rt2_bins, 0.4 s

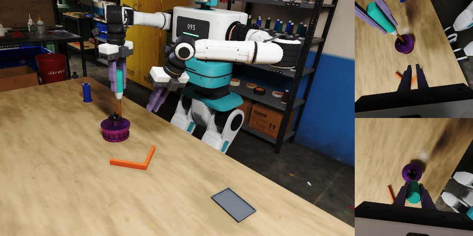R 536 18 977, -1 0 -100, -96 -28 1, 35. L 494 181 940, 13 -42 -90, -98 11 -19, 15. Base. Camera 1010 853 1337, -61 -64 -46, -74 67 6

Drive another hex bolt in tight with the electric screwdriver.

0 144 121 135 128 128 128 205 128 128 128 128 128 128 224 128 128 128
